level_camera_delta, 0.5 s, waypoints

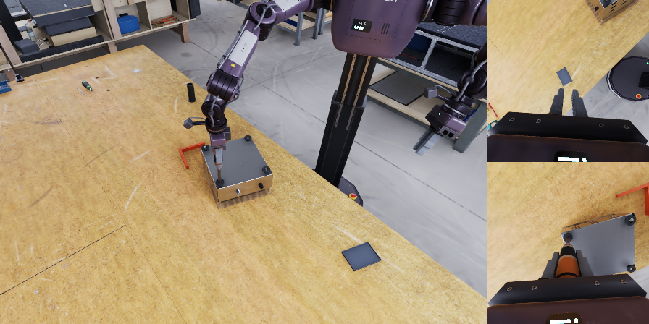R -86 715 760, -1 100 0, -16 0 99, 32. L 509 575 641, -39 91 -17, 20 26 94, 15. Base. Camera 1748, 0 70 71, 100 0 0

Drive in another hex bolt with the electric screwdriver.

R500508500499501500469 L499500499500500500500 B500500500
